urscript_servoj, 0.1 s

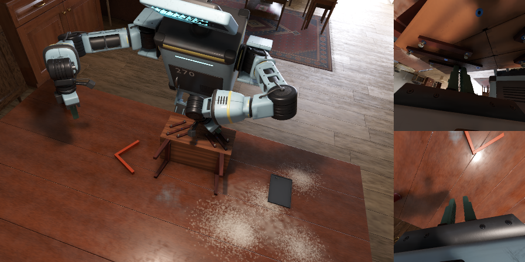R joints 110 57 -68 94 -93 106 -101, 524 -366 236, 0 0 -100, 67 74 -1, 18. L joints 129 27 -111 117 -63 99 44, 322 174 167, -42 42 -80, -67 -74 -4, 6. Torso joints 402. Base. Camera 1159 258 1019, -67 -14 -73, -30 95 9
servoj([1.9213, 0.9942, -1.1882, 1.6467, -1.6164, 1.8552, -1.7681]) # right
rq_move(213) # right
servoj([2.2536, 0.4697, -1.9293, 2.0442, -1.0934, 1.7346, 0.7720]) # left
rq_move(241) # left
set_torso([0.402])
set_base([0.000, 0.000, 0.0000])

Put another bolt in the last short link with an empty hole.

rq_move(206) # left
